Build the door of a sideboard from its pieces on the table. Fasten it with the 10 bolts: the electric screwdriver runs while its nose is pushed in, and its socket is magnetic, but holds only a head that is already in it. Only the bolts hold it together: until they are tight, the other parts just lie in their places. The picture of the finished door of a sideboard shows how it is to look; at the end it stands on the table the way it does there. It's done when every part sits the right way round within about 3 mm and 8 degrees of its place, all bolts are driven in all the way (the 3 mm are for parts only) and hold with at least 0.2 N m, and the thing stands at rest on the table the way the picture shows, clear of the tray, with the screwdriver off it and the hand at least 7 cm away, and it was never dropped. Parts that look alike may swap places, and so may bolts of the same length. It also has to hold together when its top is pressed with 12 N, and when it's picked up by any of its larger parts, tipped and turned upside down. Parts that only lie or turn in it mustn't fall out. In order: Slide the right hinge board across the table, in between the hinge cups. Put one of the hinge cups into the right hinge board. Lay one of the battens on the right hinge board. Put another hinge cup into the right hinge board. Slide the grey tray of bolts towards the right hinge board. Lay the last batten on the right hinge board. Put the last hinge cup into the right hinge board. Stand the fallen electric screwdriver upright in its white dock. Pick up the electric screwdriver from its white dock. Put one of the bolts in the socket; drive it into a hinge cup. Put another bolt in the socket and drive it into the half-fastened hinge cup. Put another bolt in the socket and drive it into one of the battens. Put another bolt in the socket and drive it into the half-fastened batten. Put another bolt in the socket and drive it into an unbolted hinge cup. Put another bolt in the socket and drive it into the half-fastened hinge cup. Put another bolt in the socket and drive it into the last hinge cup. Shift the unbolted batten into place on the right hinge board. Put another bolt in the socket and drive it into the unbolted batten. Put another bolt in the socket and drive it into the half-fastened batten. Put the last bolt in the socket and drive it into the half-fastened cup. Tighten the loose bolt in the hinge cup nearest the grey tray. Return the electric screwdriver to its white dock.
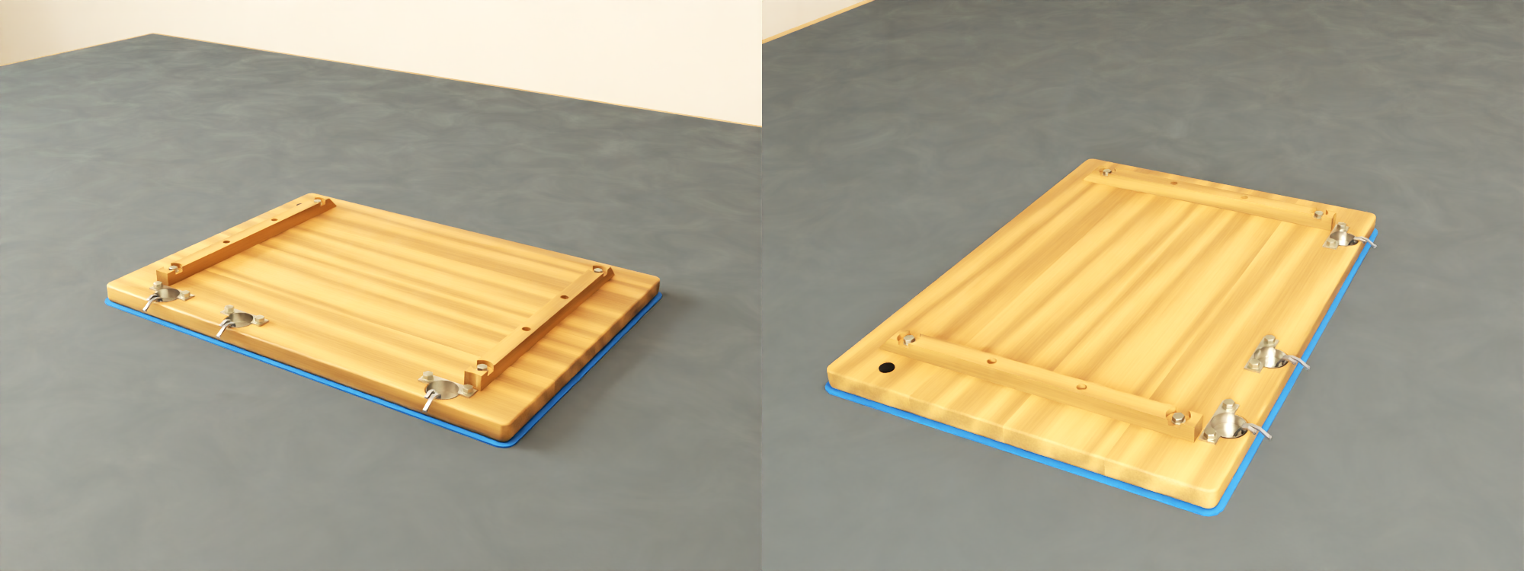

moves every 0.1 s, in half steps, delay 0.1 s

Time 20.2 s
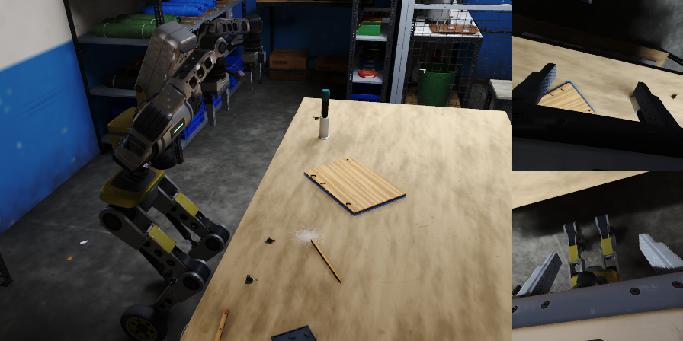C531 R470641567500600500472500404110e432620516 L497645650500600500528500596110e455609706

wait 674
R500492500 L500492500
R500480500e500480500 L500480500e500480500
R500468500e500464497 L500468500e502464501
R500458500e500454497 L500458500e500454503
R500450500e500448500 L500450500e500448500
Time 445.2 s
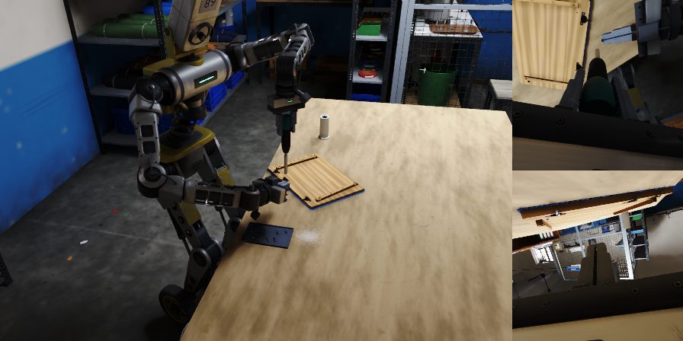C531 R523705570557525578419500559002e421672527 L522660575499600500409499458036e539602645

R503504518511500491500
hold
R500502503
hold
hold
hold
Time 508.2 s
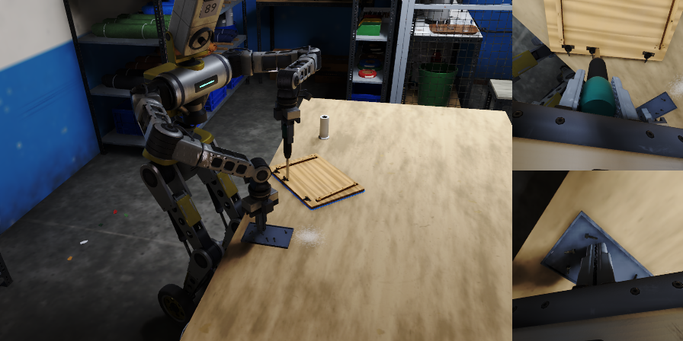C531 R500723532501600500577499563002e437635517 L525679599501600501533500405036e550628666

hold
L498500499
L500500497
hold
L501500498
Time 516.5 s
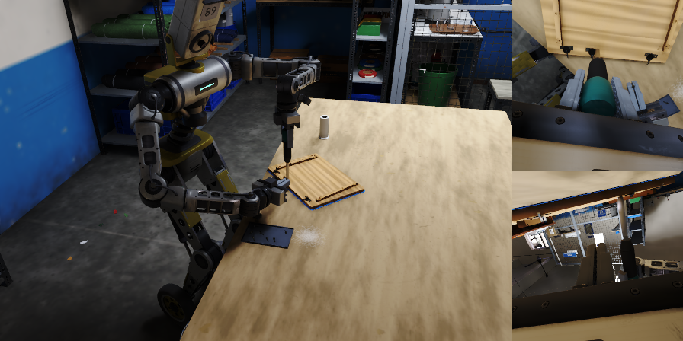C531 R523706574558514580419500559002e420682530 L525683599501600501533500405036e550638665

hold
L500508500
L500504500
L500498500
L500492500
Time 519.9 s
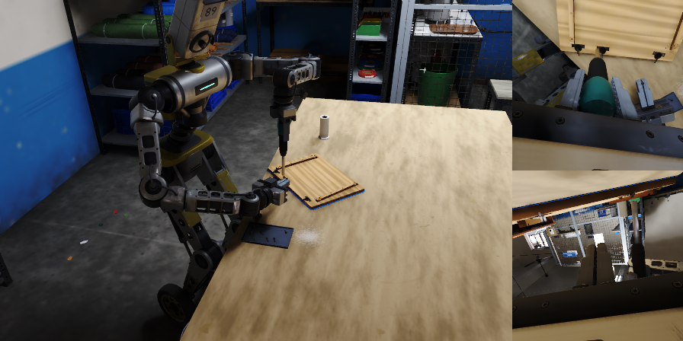C531 R523706574559514580419500559002e420682530 L522680605500600500533500406036e551637670

L502506501
hold
hold
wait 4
L501504498
L501510498
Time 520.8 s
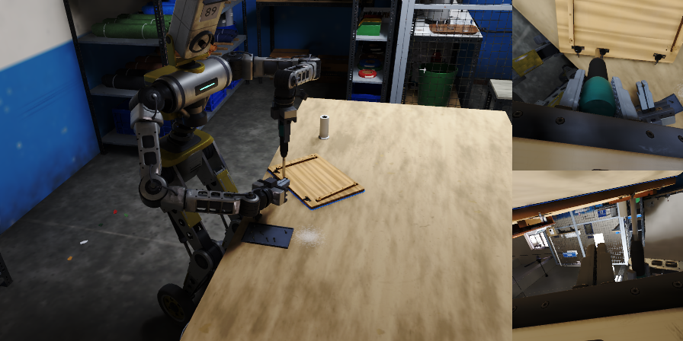C531 R523706574559514580419500559002e420682530 L523681605500600500533500406036e551638670

L500512500
L499514502
hold
hold
L500508500
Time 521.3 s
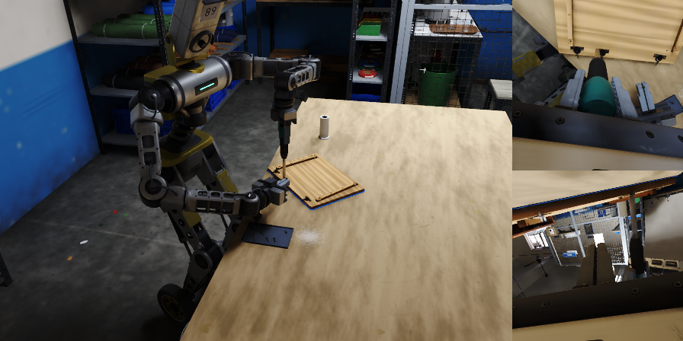C531 R523706574559514580419501559002e420682530 L523682605500600500533500406036e551639671

L500510500
hold
hold
hold
hold
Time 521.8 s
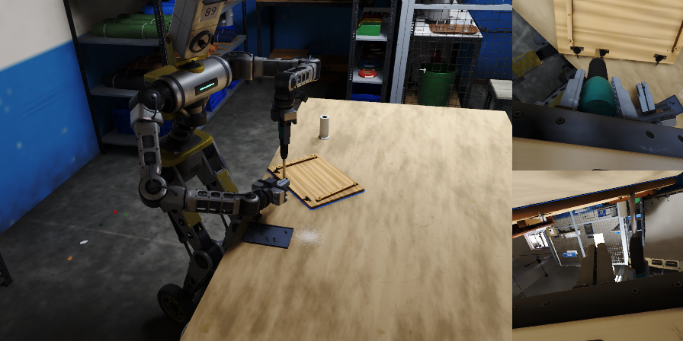C531 R523706574559514580419500559002e420682530 L523683605500600500533500406036e551639671

Le498526499
hold
hold
L500508500
hold
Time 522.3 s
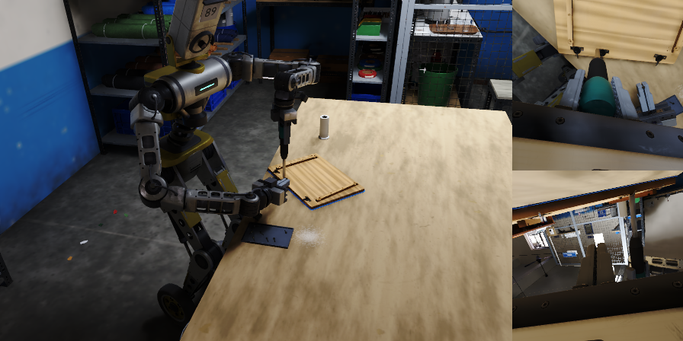C531 R523706574559514580419501559002e420682530 L523683605500600500533500406036e551642670

hold
hold
L499508502
hold
L500510500
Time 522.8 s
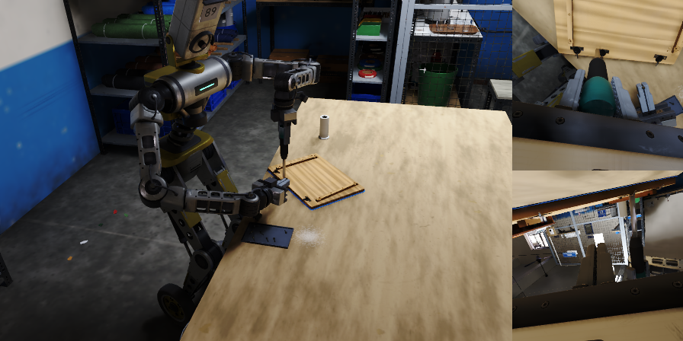C531 R523706574559514580419501559002e420682530 L523683605500600500534500406036e551642670

hold
hold
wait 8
L500506500
L499504502
L499502502
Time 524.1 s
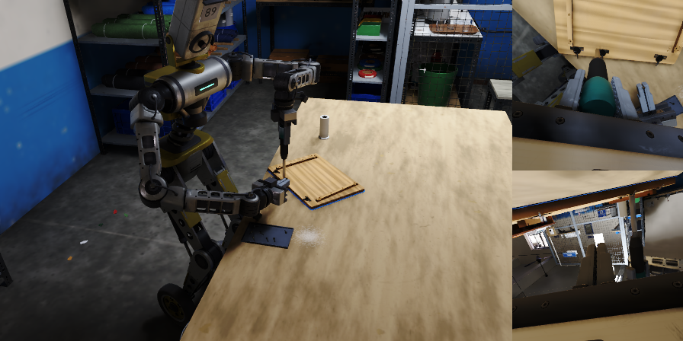C531 R523706574559514580419500559002e420682530 L523683605500600500533500406036e551642670

L500498500
L500492500
L500486500e500482503
Re501494498 L500472500500502500500e503466503
L500466500500504500500
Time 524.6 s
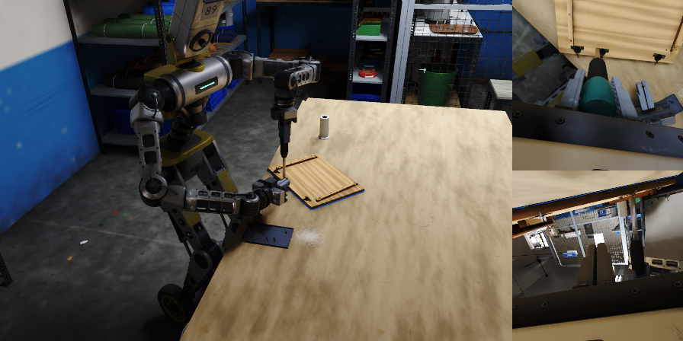C531 R523705574559514580419501559002e421682530 L523680605499600500533500406036e551640670

L502464494500512500500
L503460487500520500500e499464492
L503462484500528500500e498454490
L505464483498536499500
L506468478498544499500
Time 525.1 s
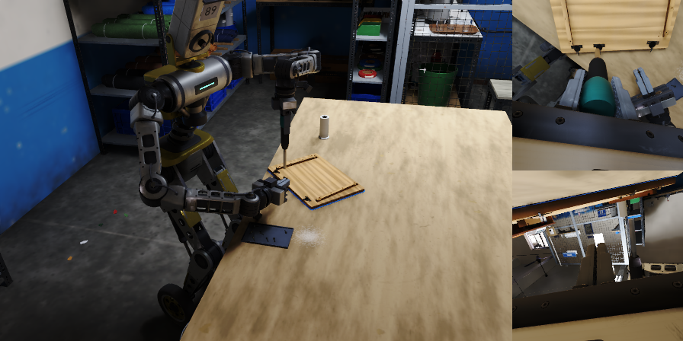C531 R523706574559514580419500559002e421681530 L523671603499600500515500401036e551631668

L505472476500552500500e495470482
L507476474500556500500e493466481
L508476473498556499500
L508478470500556500500
L508478470500558500500e491482476
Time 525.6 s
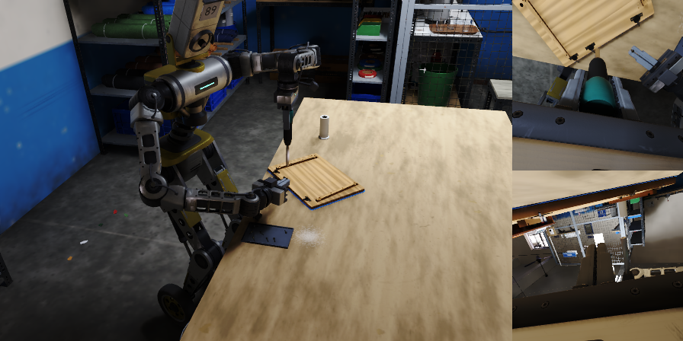C531 R523706574559514580419500559002e421681530 L526663595500600500461500408036e549624661

L508476473500558500500e489468482
L508476473498558499500
L507478471498554499500
L502482470500550500500
L495488469500542500500e488492471
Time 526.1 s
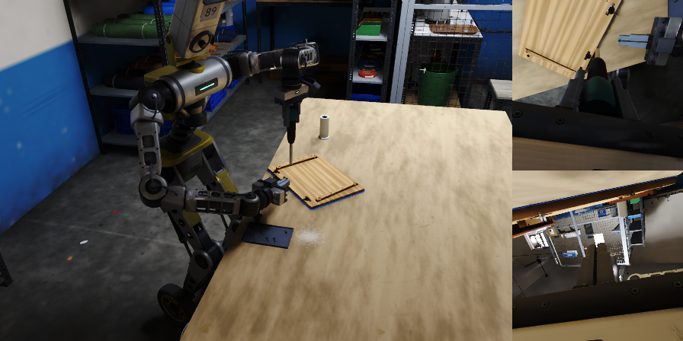C531 R523706574559514580419500559002e421682530 L528658588500600500423500436036e547620656

L491492468500534500500
L488498468500524500500
L485504468500516500500
L484510473
L483512477497502500500
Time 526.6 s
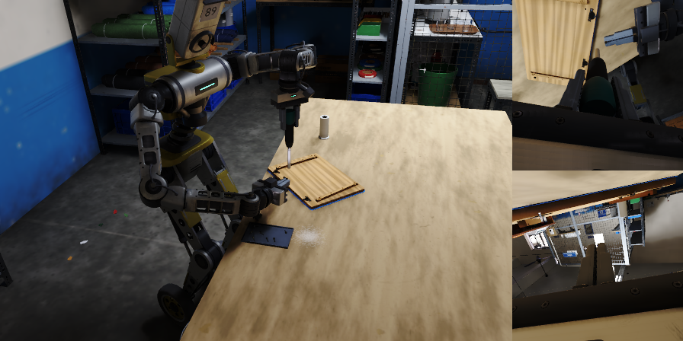C531 R523706574559514580419500559002e421682530 L525658579500600501409500458036e543620647

L488510484
L491506489500500500500
L495504493
L497502497
hold
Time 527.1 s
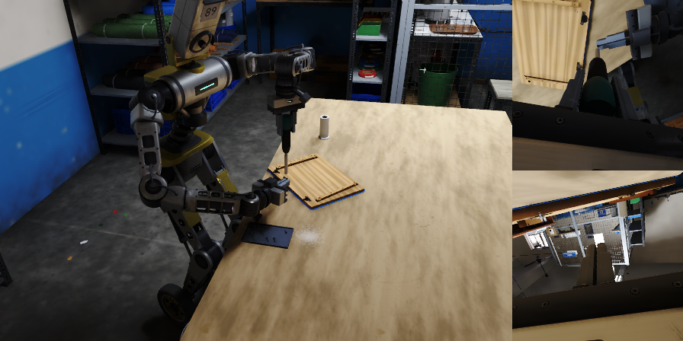C531 R523706574559514580419500559002e421682530 L522660575500600500409500458036e542621643

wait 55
L500500500
L501500498
L501502498
L501506496
L501508493
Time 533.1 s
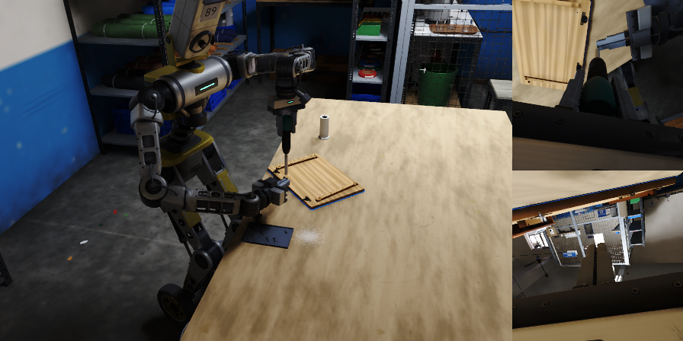C531 R523706574559514580419500559002e421682530 L523661575500600500409500458036e542621643

L502508494
L501508496
L501506498
L501502498
hold
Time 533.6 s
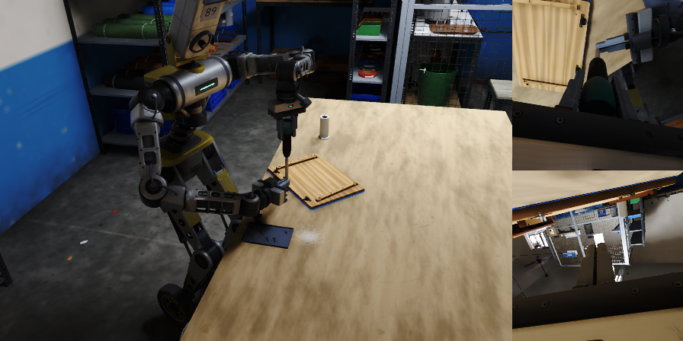C531 R523706574559514580419500559002e421682530 L523664574500600500409500458036e542623642

hold
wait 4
L499502502
L499504502500496500500
L502502501500482500500
L502502501500468500500
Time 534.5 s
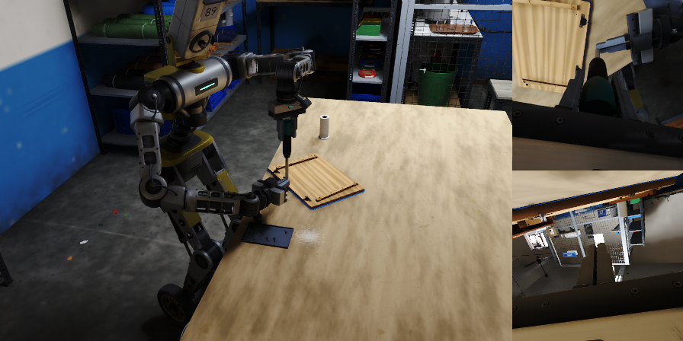C531 R523706574559514580419500559002e421682530 L523664574500600500410500457036e542623642

L500502503500462500500
L499500502500462500500
L497500500500462500500
L498500499502462501500
L498500499502462501500
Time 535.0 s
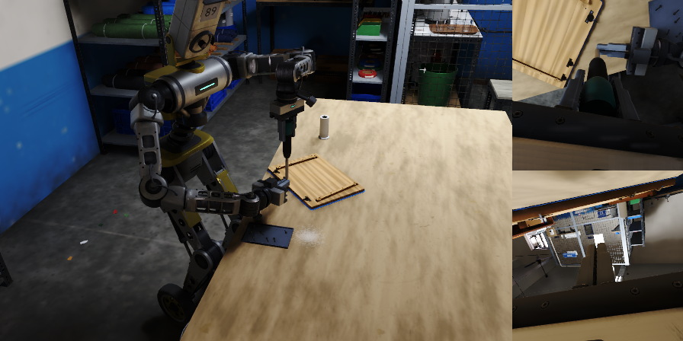C531 R523706574558514580419500559002e421682530 L523664574500600499429500429036e542623643

L500500497500462500500
L501500498500462500500
L503500500499462502500
L503500503499462502500
L502500504500462500500
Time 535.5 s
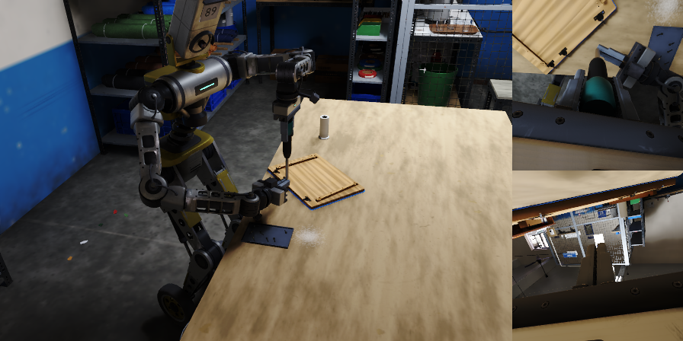C531 R523706574559514580419500559002e421682530 L523664574500600500459500409036e542623642

L499500504500462500500
R500498500 L497500503500462500500
L496500502500462500500
L497498500500462500500
L498498499502462501500
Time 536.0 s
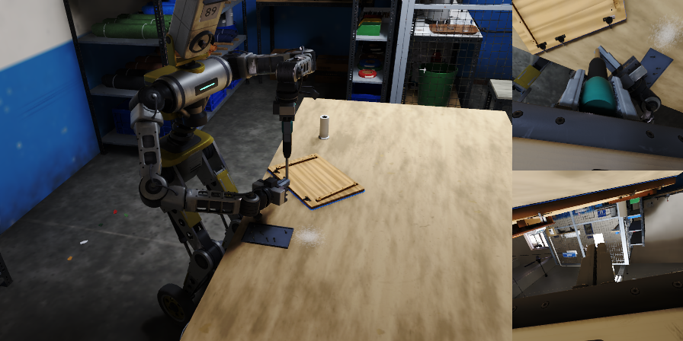C531 R523706575558514580419500559002e421682530 L523664574500600499495499400036e542623643

L498500499502462501500
L498500499500462500500
L500500500500464500500
L502500501499464502500
L500500503499472502500
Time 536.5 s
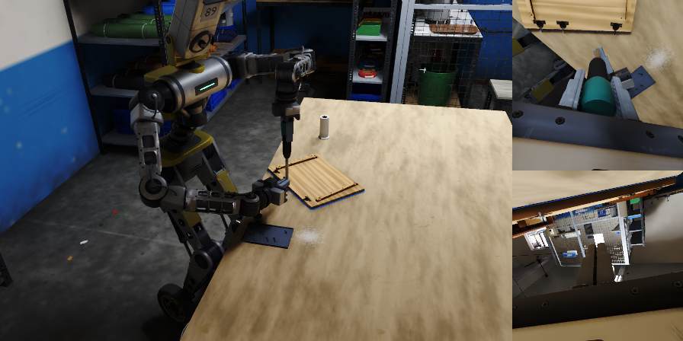C531 R523706574559514580419500559002e421682530 L523665574500600500530500405036e542623643

L499502502500500500500
L500502500500518500500
L500502500502502501500
L500500500502486501500
L499500502500496500500
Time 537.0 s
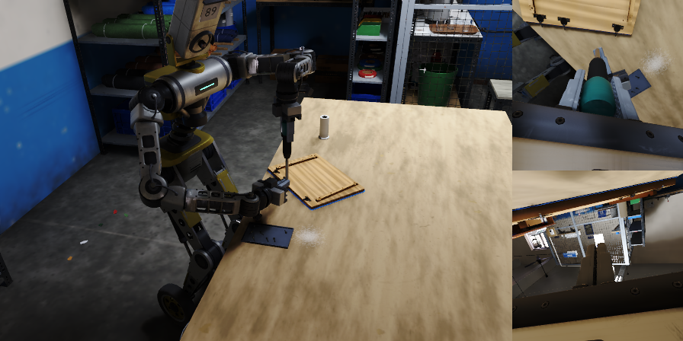C531 R523706574559514580419500559002e421682530 L523665574500600499537500407036e542623643

L500500500500508500500
L500500500500508500500
hold
hold
hold
